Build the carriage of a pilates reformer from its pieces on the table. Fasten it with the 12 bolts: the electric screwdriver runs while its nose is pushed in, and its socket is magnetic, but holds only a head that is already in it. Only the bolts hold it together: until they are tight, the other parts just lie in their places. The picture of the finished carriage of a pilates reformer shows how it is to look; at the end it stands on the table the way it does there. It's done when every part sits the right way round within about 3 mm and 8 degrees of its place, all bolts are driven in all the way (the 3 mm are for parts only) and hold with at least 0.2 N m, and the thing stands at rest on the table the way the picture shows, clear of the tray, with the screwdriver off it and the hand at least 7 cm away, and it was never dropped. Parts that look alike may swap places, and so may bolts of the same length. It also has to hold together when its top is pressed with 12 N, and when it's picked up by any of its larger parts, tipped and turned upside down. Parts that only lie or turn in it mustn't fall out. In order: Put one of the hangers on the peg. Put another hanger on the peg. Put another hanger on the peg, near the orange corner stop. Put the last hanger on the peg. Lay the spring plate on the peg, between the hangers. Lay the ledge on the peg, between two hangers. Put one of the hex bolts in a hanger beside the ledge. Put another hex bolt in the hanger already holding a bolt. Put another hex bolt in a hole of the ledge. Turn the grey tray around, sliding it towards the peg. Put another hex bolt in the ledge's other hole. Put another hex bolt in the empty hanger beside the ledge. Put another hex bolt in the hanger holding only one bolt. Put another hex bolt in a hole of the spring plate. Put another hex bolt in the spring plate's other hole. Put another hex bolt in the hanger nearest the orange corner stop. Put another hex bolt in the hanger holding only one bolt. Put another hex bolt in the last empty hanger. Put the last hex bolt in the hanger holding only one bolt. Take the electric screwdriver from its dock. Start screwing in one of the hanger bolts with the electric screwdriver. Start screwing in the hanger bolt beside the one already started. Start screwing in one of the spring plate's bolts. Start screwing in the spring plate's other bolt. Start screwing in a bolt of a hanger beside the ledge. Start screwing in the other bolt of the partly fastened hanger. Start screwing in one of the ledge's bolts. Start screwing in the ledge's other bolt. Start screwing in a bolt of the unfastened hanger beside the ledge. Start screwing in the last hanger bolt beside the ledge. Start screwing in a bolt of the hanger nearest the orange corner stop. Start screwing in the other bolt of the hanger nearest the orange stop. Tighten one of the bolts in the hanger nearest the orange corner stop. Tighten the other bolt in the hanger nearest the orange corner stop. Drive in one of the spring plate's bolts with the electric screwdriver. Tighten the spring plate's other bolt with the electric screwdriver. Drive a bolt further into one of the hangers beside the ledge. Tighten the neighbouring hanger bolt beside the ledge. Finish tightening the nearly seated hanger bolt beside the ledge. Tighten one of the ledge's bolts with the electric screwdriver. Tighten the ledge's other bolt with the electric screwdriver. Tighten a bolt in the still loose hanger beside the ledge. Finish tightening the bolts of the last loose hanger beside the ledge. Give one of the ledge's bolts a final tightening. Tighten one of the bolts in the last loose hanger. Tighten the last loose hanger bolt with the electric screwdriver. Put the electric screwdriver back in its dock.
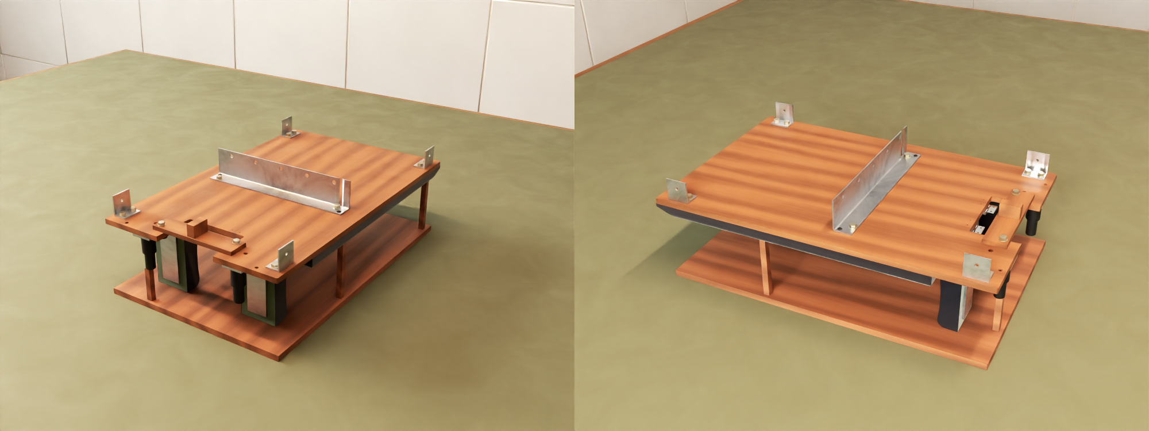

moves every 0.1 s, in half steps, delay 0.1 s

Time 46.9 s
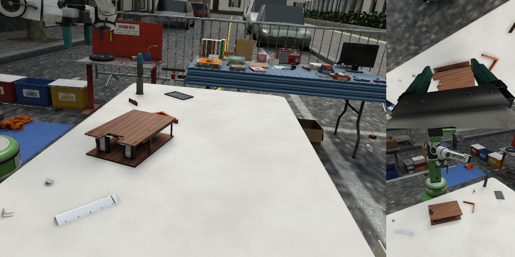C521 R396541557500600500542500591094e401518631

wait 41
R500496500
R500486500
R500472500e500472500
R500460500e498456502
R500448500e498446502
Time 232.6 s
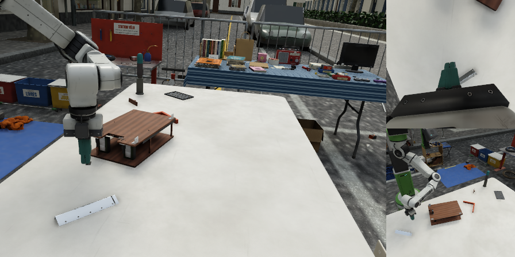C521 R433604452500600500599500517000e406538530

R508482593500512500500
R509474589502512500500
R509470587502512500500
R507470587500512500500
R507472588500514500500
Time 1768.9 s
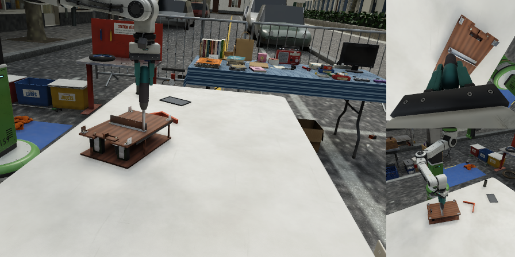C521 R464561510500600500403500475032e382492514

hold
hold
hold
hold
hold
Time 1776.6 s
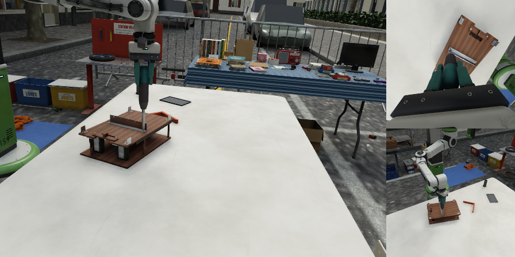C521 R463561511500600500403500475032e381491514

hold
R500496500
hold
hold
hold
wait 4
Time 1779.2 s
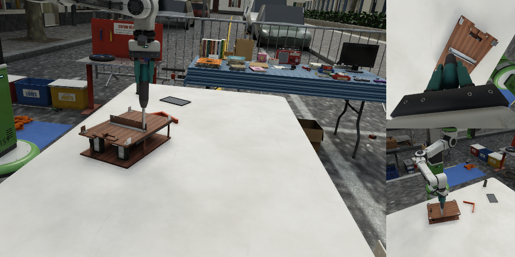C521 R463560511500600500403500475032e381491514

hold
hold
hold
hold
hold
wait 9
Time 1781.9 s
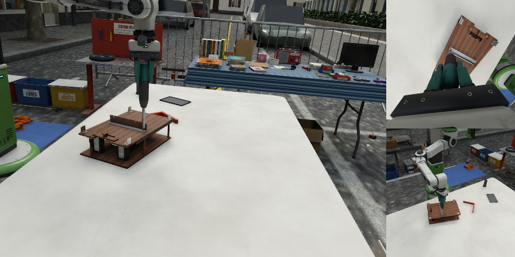C521 R463560511500600500403500475032e381491514

hold
R500496500
R500490500
R500482500
R498470500
R494458499
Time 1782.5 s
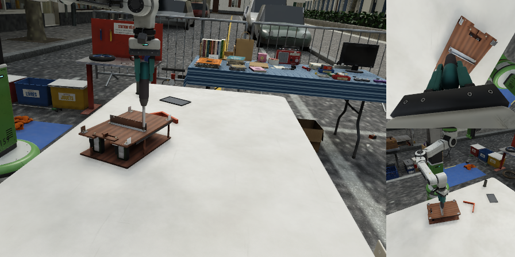C521 R463557511500600499403500475032e381490514

R483456503
R470458511
R450468522
R433482533
R422498537
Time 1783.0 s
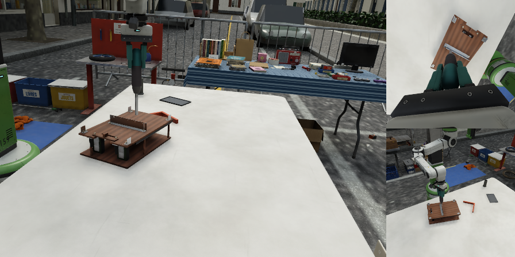C521 R455548514501600499403500475032e374484512

R420506539
R422514537
R427518534e436518505
R445518527
R462516520
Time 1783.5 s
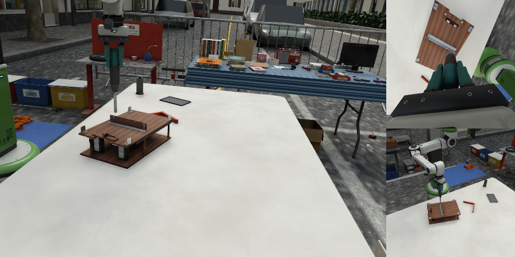C521 R435551524501600499403500475032e354486512

R480508511
hold
R500498500
hold
hold
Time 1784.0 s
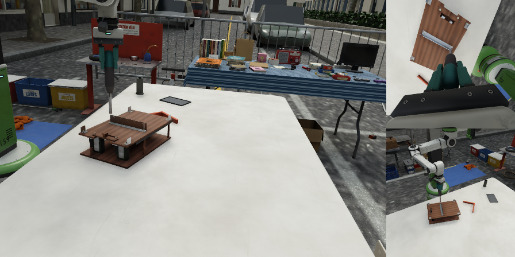C521 R431553526500600500403500475032e350488513

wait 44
R499498492
R499500484
R500506486
R501512494
R500516500500500502500
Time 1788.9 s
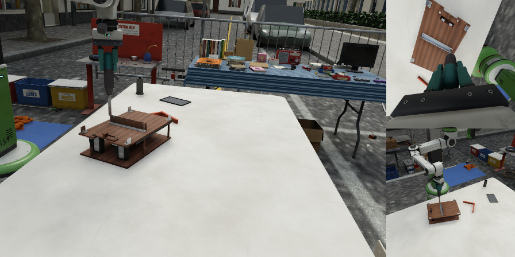C521 R431555523500600500403500475032e350488513

R500518500
R500518500
R500518500
R500512500
R500504500
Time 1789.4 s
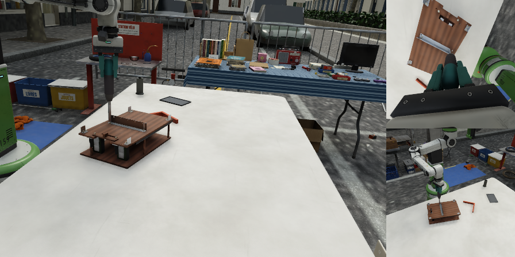C521 R431560523499600500403499475032e350491513

R500500502
R500502502
hold
hold
R500500500
hold
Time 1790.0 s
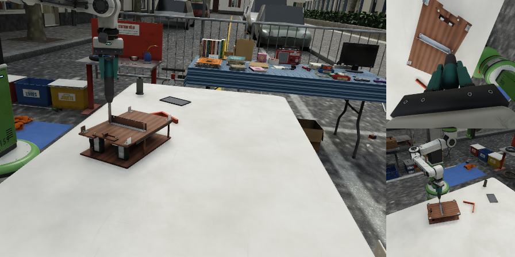C521 R432561523499600500403499475032e351492513

hold
hold
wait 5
R500500500500502498500
R500500500500532498500
R500500500500568500500
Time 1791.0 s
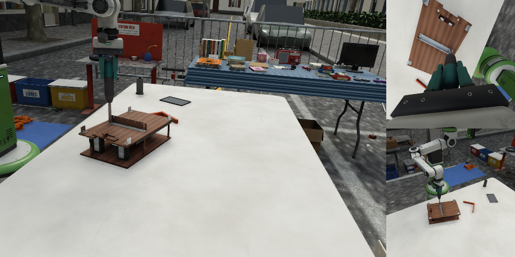C521 R431561523500600500403500476032e350492513

R500498500500588500500
R500498502500588500500
R500498502500530498500
R500498502500456498500
R500498502502416498500e498492498
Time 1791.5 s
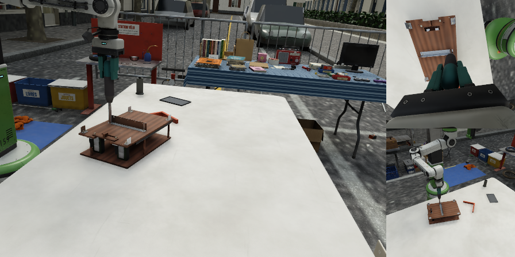C521 R431561523499600499405499533032e350494513

R500498500502408500500
R500498500502408500500
R500498500500408500500
R502498502500406500500
R502498502500412502500
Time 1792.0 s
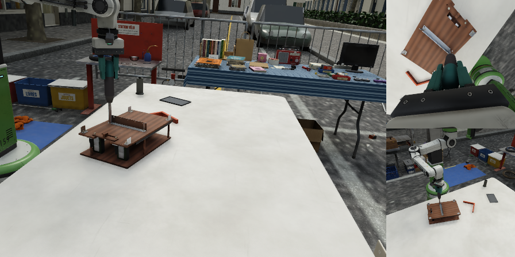C521 R432561523500600500417500445032e350491513

R500498502500470502500
R498498500500544500500
R498498500502584500500e495520503
R498498500502590500500
R498500500500560500500
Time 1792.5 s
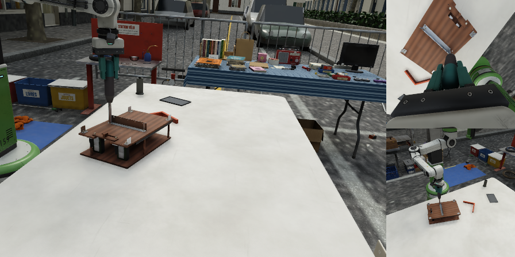C521 R432561523500600500410500457032e351490513

R498498502500524500500
R500498500
hold
R500496500502500500500
hold
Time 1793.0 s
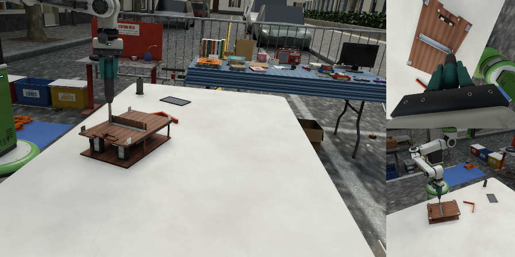C521 R431561523500600500403500475032e350492513

hold
R500498502
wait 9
R500498502
hold
hold
hold
hold
hold
hold
hold
hold
R500500502
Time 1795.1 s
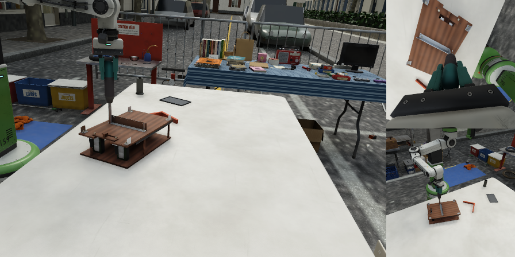C521 R431562523500600499403500475032e350492513

hold
R500502502
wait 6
R500502500
R498502498
R498504498
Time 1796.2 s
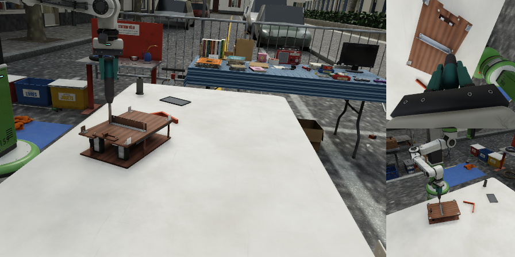C521 R432562523500600499403500475032e350492513

R498510498
R500512498
hold
R498502500
R498496500
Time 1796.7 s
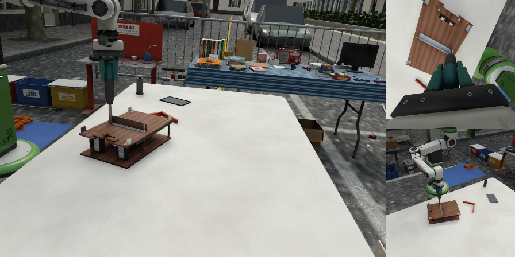C521 R432563523500600500403500474032e350493513

R498492500
hold
hold
R498496500500500502500
R498498500
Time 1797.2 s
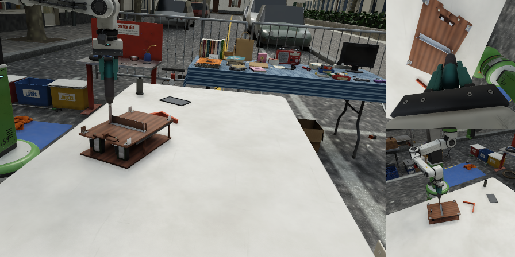C521 R431562523501600500403501475032e350492513

hold
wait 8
R500494500
R500490500
R500486500
R498486500
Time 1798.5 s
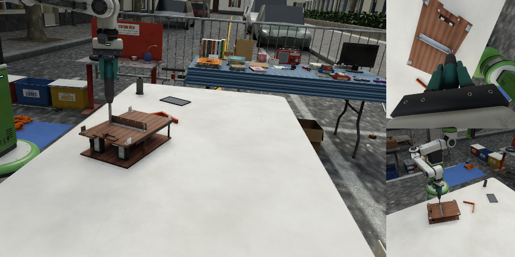C521 R432561523500600500403500475032e350492513

R500492500
hold
hold
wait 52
R500494500
R500488498
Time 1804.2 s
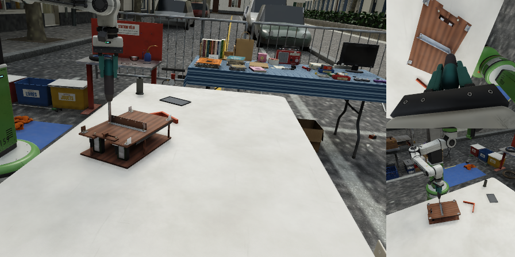C521 R431560523500600500403500475032e350491513

R498480498
R497470495
R492466490
R483472479
R475482467
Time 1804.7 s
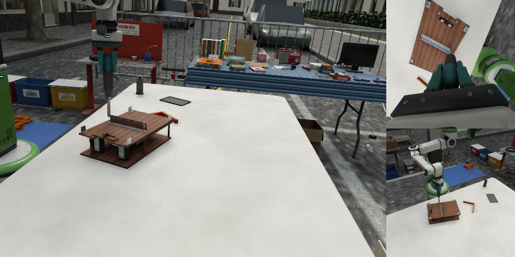C521 R431555522500600500403500475032e349488512

R464496451
R453506441
R451510441
R458510450
R470508462
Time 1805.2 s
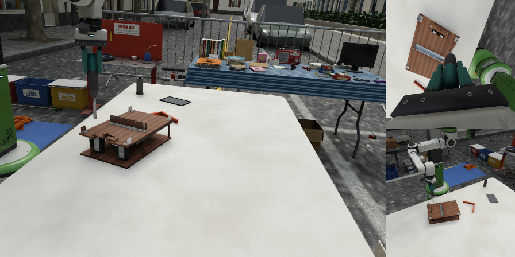C521 R420554509500600500403500475032e339486514

R482504477
R492500490
hold
hold
hold
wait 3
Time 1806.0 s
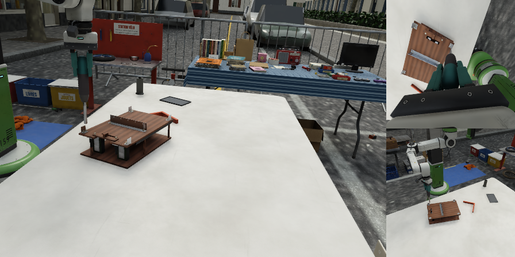C521 R416556503500600500403500475032e335487516

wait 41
R500496498
R504498489
R507500483498500498500
R506508489
R503512496
R500514500
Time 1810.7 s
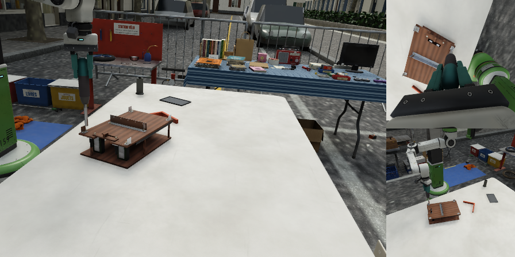C521 R417557500501600499403500475032e336487515

R498512502
R498506502
R498502500
R498502500
hold
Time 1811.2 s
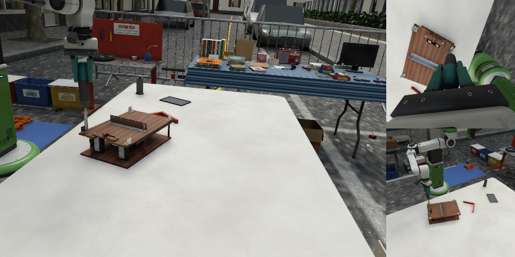C521 R417560501501600499403500475032e336489516

hold
R500498500
hold
hold
hold
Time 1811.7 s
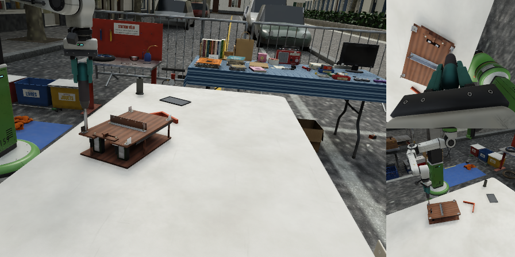C521 R417560501501600499403500475032e336489516

hold
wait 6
R500500500
hold
hold
hold
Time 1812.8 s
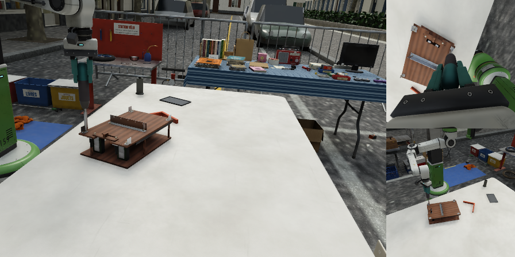C521 R417560500500600499403500475032e336489516

hold
hold
hold
hold
hold
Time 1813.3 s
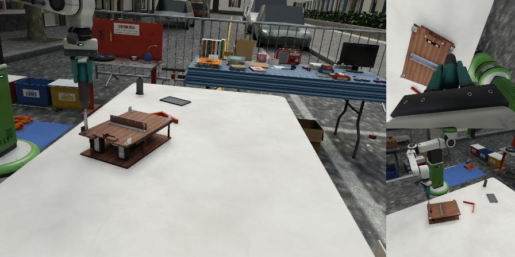C521 R417560500500600499403500475032e336489516

R498500502500528500500e500512502
R498500502500566500500
R498500502500586500500
R500500502500590500500
R500500502500538500500
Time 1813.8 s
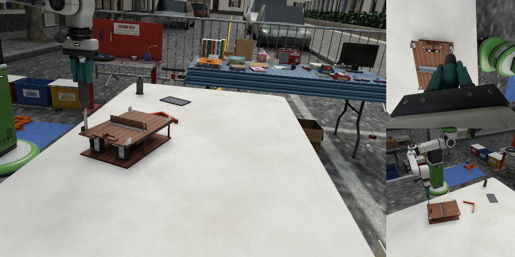C521 R416560501500600499401500515032e336491516

R498500502500462500500
R498500500502418500500
R498500500502408500500
R500500500500408500500
R500498500500408502500
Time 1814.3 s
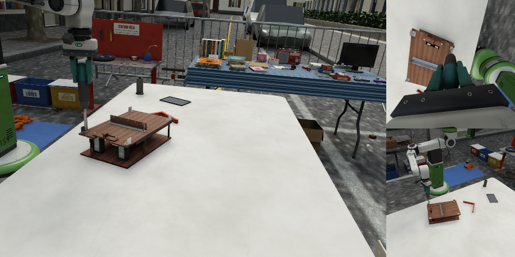C521 R416561501501600499402501478032e335490516

R500496498500408502500
R500496500500410502500
R500496500500462502500e502500500
R500494502500536502500
R498496502500580500500
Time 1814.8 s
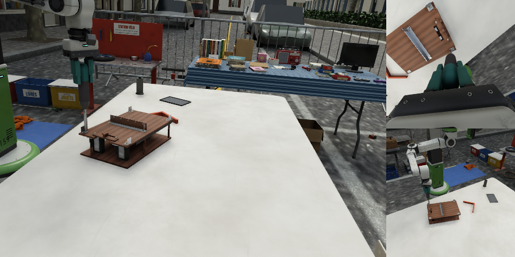C521 R417561501501600500430500429032e336488516

R496496501500590500500
R498496500500566500500
R500496500500528502500
hold
hold
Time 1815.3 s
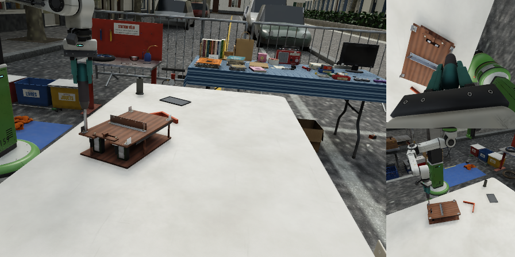C521 R416561501501600499403500475032e335490516

hold
hold
hold
hold
R500500500
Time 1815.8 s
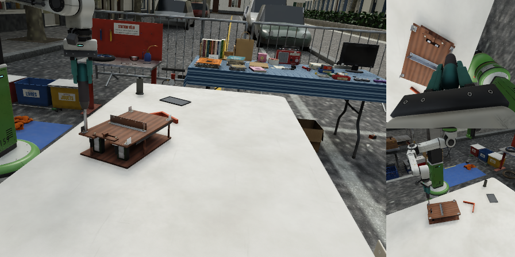C521 R416561501501600499403500475032e336490516

R502504500
R500508500
R500510500
hold
R500506500500500500500
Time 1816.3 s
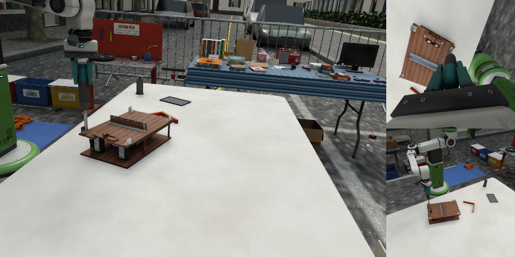C521 R417562501500600499403500475032e336490516

hold
R498502500
R498496500
R498494502
R500496502
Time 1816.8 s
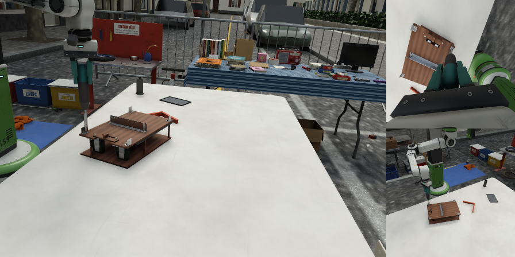C521 R417561501501600500403501475032e336490516

R500500500
R500506500
R500510500
hold
R500506500
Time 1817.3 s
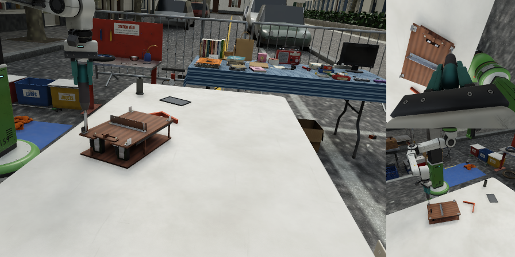C521 R417562501500600499403500475032e336490516

hold
R500502502
R500496502
R500494502
hold
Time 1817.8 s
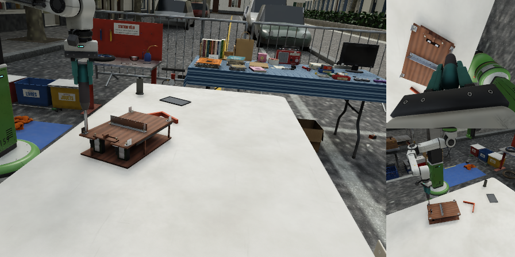C521 R417562501500600499403500475032e336490516

R498500502
R498506500
R498510500
hold
hold
